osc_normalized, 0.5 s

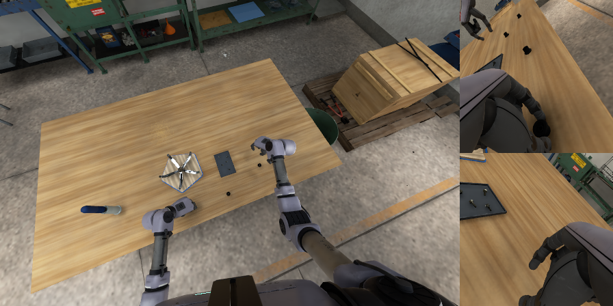R 529 -210 60, 0 0 -100, 77 64 0, 21, tips 15 21 125, 23 71 125, 5 44 74, -11 40 66, -27 37 60. L 257 201 15, 0 0 -100, -42 91 0, 10, tips 15 -28 125, 22 -64 126, 5 -43 74, -11 -40 66, -27 -38 59. Base. Camera 215 -7 890, 36 -4 -93, -12 -99 0

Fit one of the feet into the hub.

[0.000, 0.000, 0.000, 0.000, 0.000, 0.000, 0.57, 0.000, 0.000, 0.000, 0.000, 0.000, 0.000, 0.000, 0.000, 0.000, 0.000, 0.000, 0.000, 0.000, 0.000, 0.000, 0.000, 0.000, 0.000, 0.000, 0.000, 0.000, 1.00, 0.004, -0.035, -0.010, 0.000, 0.046, -0.012, 0.000, 0.000, -0.013, 0.000, 0.000, -0.013, 0.000, 0.001, -0.011, 0.000, 0.000, 0.000]
